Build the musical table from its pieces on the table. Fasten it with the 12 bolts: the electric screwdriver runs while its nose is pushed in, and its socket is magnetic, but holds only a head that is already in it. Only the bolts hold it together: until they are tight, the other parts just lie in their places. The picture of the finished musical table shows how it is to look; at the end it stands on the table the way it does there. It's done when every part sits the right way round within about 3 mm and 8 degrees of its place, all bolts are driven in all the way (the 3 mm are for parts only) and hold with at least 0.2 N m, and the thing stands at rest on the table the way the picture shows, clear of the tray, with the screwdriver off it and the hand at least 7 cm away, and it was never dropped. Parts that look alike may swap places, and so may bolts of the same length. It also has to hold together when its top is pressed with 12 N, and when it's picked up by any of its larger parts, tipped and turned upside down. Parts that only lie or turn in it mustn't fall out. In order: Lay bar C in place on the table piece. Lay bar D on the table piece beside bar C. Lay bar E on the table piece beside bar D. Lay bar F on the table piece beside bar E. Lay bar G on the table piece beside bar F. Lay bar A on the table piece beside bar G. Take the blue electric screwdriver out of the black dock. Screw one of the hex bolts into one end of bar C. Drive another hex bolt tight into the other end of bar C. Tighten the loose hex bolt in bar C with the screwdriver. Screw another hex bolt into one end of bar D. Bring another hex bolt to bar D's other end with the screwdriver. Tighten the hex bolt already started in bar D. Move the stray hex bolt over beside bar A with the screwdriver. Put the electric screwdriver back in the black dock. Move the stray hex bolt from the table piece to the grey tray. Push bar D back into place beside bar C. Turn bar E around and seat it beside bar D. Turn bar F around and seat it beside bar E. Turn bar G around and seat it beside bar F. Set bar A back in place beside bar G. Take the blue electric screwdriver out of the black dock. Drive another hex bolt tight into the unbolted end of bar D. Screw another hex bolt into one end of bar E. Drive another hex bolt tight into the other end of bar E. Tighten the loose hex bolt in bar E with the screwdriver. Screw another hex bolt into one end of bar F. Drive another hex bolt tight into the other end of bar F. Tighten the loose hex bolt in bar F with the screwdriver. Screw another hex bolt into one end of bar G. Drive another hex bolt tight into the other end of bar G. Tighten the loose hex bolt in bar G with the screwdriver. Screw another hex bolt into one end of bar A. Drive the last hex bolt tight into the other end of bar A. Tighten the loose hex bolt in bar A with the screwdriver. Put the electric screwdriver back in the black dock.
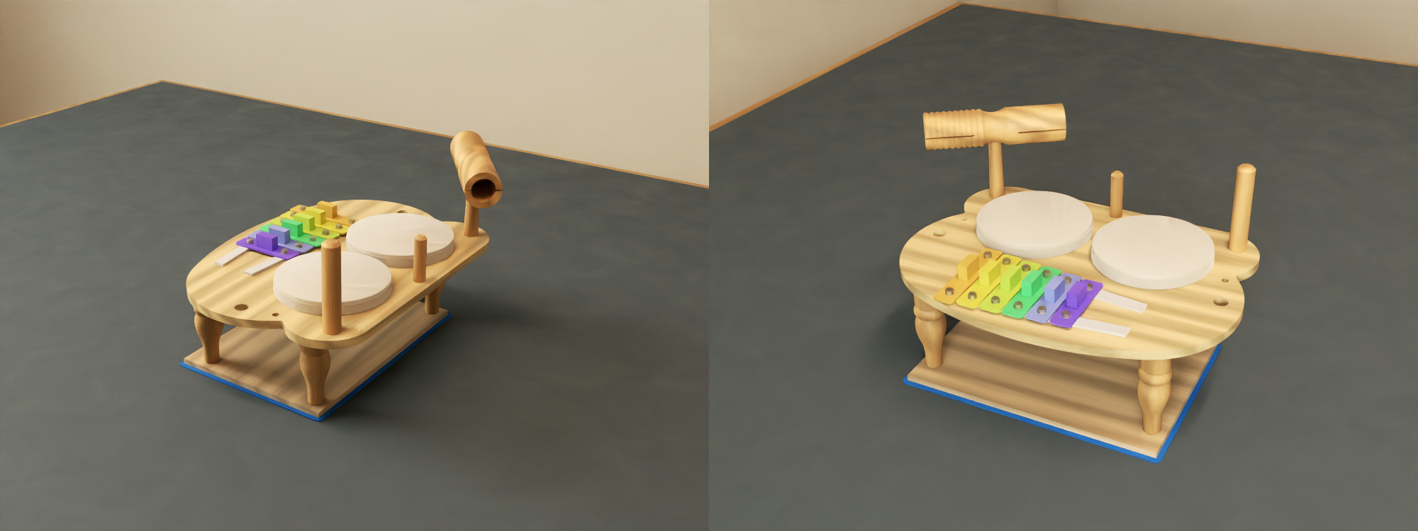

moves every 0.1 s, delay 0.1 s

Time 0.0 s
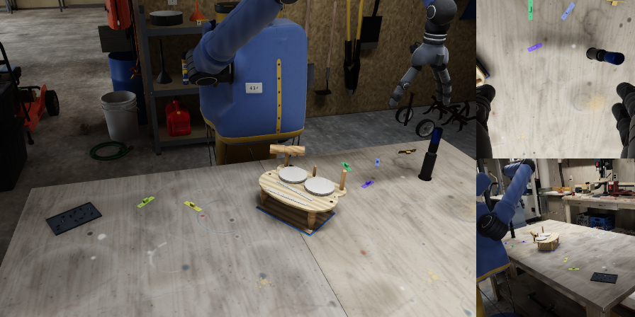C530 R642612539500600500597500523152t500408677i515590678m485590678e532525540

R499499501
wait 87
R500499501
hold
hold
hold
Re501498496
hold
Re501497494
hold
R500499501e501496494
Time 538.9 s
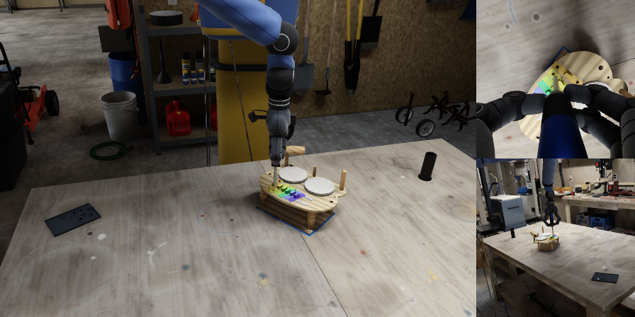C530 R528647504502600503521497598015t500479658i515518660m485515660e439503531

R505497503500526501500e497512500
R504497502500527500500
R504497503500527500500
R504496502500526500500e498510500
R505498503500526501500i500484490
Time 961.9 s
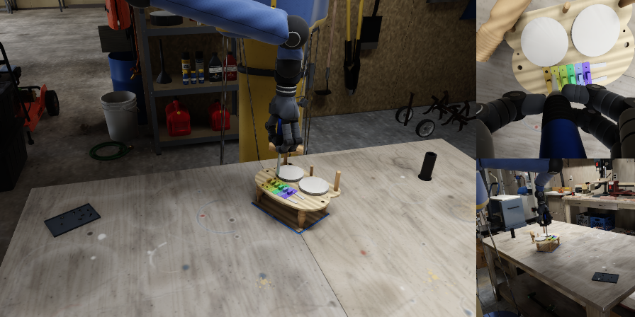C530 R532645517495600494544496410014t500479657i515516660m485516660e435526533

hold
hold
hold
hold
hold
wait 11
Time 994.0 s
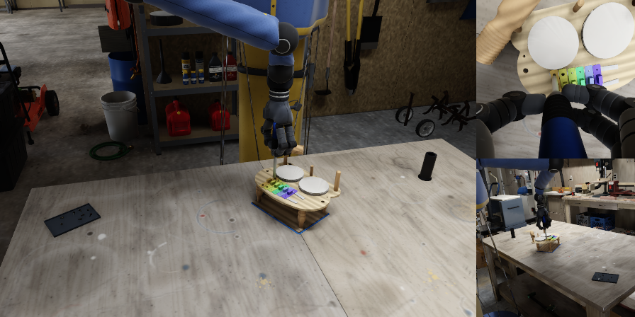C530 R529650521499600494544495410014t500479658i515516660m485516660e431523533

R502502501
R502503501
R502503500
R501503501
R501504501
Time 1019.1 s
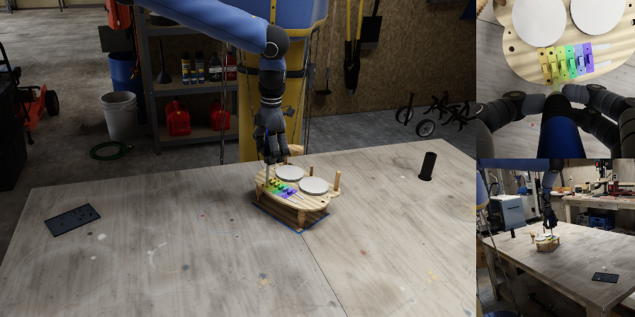C530 R522647510499600496544497410014t500479658i515516660m485516660e424522535

R466486497500505500500e469489511
R456496495500507500500
R452503493500507500500
R450507494500508500500e461502519
R452506493500509500500
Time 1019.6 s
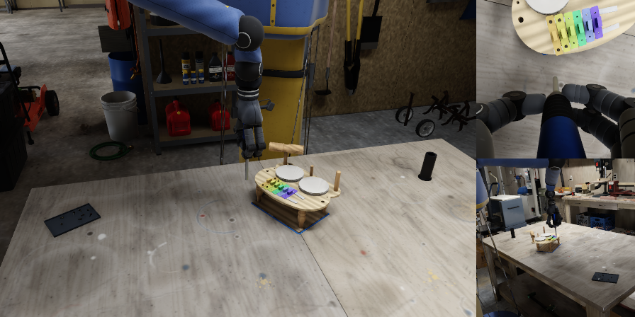C530 R503644507499600496536497407014t500479658i515516660m485516660e408520542

R452506494500510500500
R452505495500511500500e466501521
R450505497500511500500
R450503497500512500500
R451503496500512501500e470500523
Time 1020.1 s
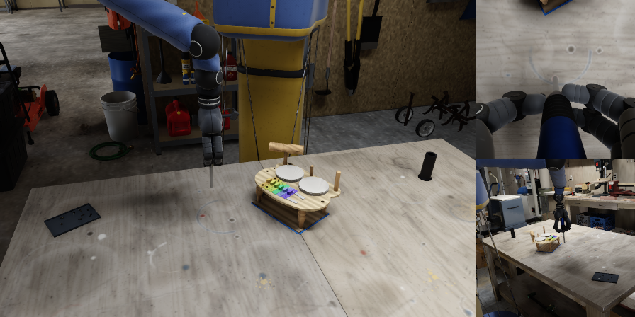C530 R475648504499600497517497402014t500479658i515516660m485516660e388520553

R452503495500512501500
R452503494500513500500e474500522
R452504494500513500500
R451505495499513500500
R451505496499513500500e479502522
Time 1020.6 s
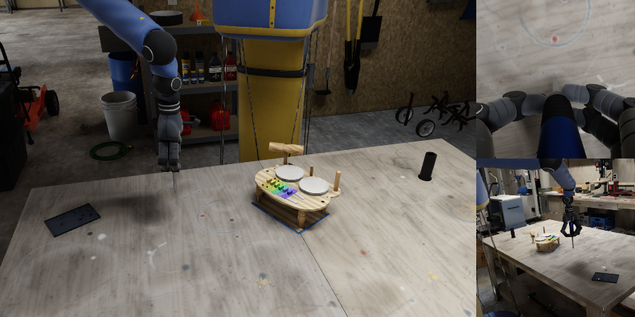C530 R447651501499600497493497400014t500479658i515516660m485516660e373520566

R450504495500513501500
R451502493500513501500
R451504494500513500500e484502519
R452504495499512500500
R454503496499512501500
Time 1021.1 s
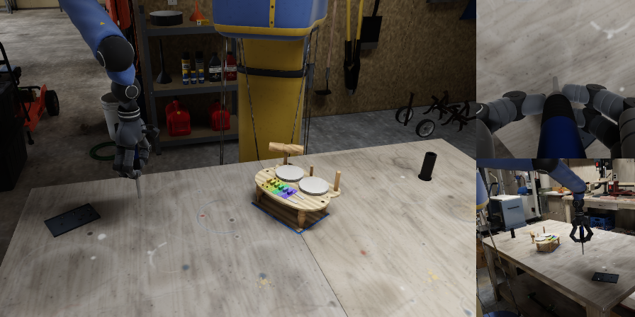C530 R419655498498600498468498405014t500479658i515516660m485516660e363521577

R453504497500512501500e490503514
R450504496500511500500
R449504496499511500500
R451504496499510501500e493503509
R453503496499509501500
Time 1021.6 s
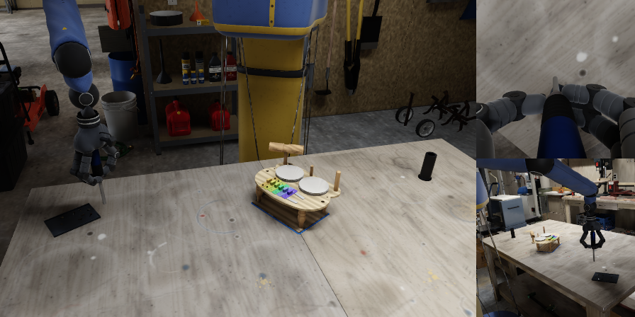C530 R391658495498600499448498415014t500479658i515516660m485516660e356523586

R454502495500509501500
R454503496500508500500e501505501
R458505496499506500500
R465505497499505501500
R478508499
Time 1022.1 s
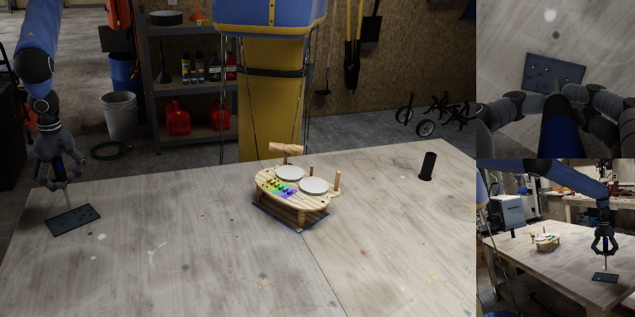C530 R363662492498600499435498424014t500479658i515516660m485516660e355525589

R489509499499501501500
R497506500500501501500
R500501500
hold
hold
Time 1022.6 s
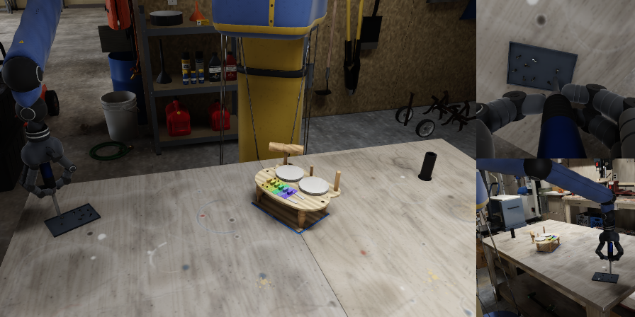C530 R358666491498600499433498426014t500479658i515516660m485516660e356527588

hold
hold
hold
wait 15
R502499500
R503500499
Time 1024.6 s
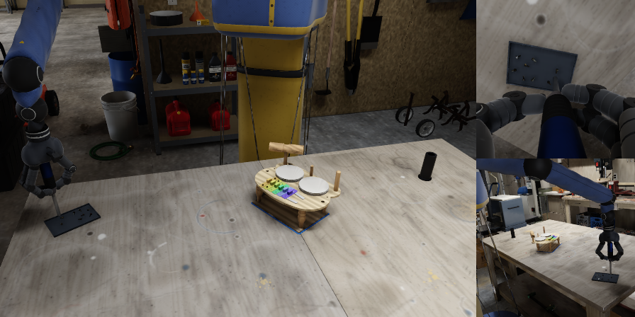C530 R358667491497600499433498426014t500479658i515516660m485516660e356527588

R504501498
R504502498
R503502498
R502501498
R502501498e505503493
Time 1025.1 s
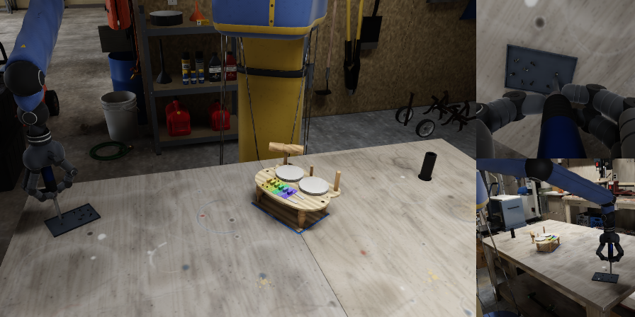C530 R359669490497600499433498426014t500479658i515516660m485516660e357528586

R502501499
R501501500
R501501500
R502502501
R502501502
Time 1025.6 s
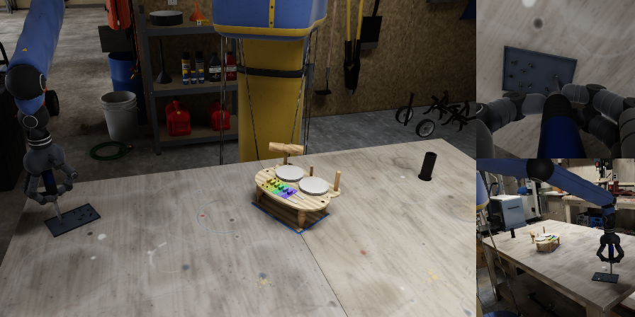C530 R360671489497600499433498426014t500479658i515516660m485516660e358529585

R502500501
R501500501
R501500501
R501500501
hold
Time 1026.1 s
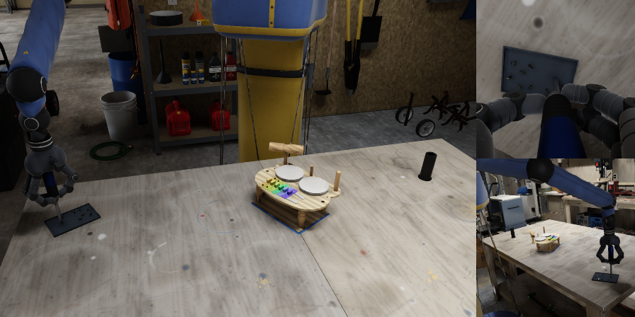C530 R360673489497600499433498426014t500479658i515516660m485516660e359530585

hold
hold
hold
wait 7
R501500500
R501500500499498500500
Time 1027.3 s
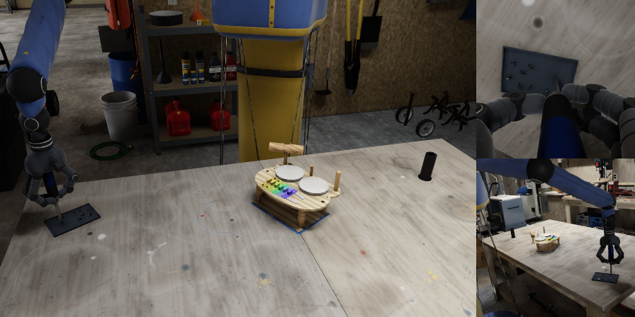C530 R360673489497600499433498426014t500479658i515516660m485516660e359530585

R502499499499495500500i500485492m500488495
R502499499500490500500
R502500498500485500500
R502500498500480500500
R502499499500476500500
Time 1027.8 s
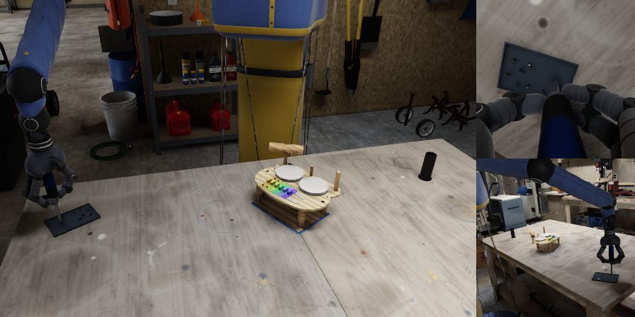C530 R360673488498600498444497417014t500479658i515516660m485516660e359530584

R502499499500475500500e506495491
R501499499500475500500
R500499498499475500500
R500499499499475500500
R501498499500475500500
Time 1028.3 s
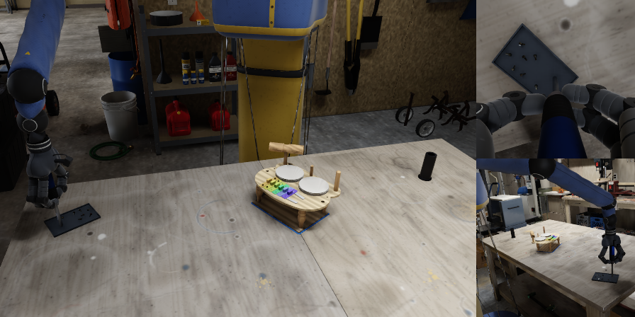C530 R360673487499600498488497401014t500479658i515516660m485516660e360526581

R501498499500475500500e508495489
R501498499500475500500
R502499500499475501500
R502498500499475500500
R501498499500475500500e505505494
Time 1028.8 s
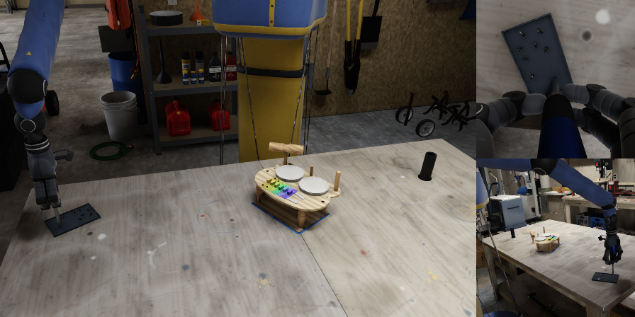C530 R360673486500600497540497408014t500479658i515516660m485516660e362521578

R501499499500475500500
R502499499500475500500e506506494
R502499498500476500500e506508495
R501499498500476500500
R501499498500475500500
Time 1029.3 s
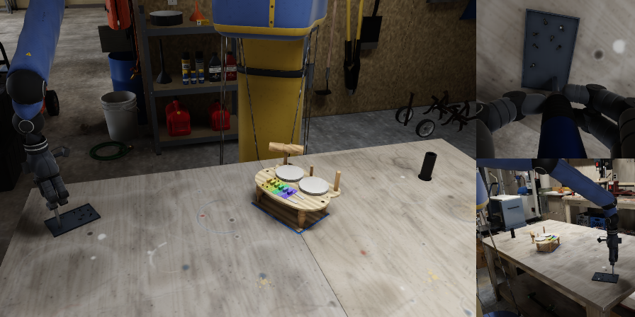C530 R360673485502600498574497433014t500479658i515516660m485516660e363522577

R501498499499475500500e506506495
R501498499499476500500
R501499500500476500500e506508494
R503498499500475501500e506509494
R502498499500475501500
